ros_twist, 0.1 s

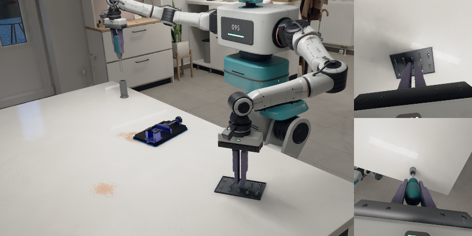R 390 -672 262, 0 0 -100, 26 -96 0, 35. L 477 417 34, 0 1 -100, 54 -84 0, 9. Base. Camera 1173 1240 703, -46 -80 -38, -85 52 -6

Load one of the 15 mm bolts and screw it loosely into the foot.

right_twist: {linear: {x: 0.000, y: 0.000, z: 0.000}, angular: {x: 0.00, y: 0.00, z: 0.00}}
right_gripper: {position: 0.025}
left_twist: {linear: {x: 0.009, y: 0.011, z: -0.012}, angular: {x: -0.04, y: -0.02, z: -0.04}}
left_gripper: {position: 0.010}
cmd_vel: {linear: {x: 0.000, y: 0.000}, angular: {z: 0.00}}
